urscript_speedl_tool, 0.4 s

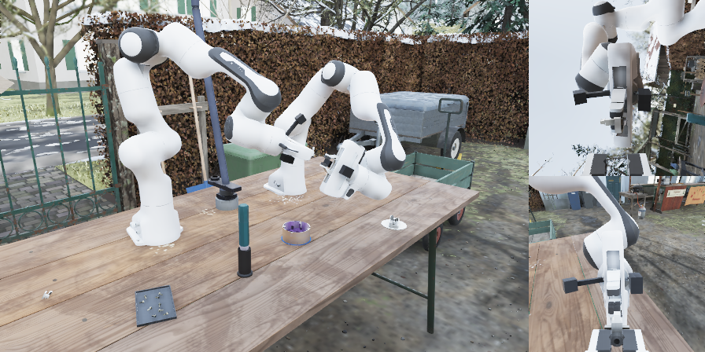R 142 295 1204, 89 34 30, 32 1 -95, 9. L 207 335 1231, -82 -50 -27, -46 87 -20, 17. Camera 1387, 0 30 95, 100 0 0

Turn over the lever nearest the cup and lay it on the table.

speedl(in_tool([0.000, 0.000, 0.000, 0.00, 0.00, 0.00]), a=5) # right
rq_move(255) # right
speedl(in_tool([-0.004, 0.007, 0.028, 0.07, 0.00, -0.07]), a=5) # left
rq_move(202) # left
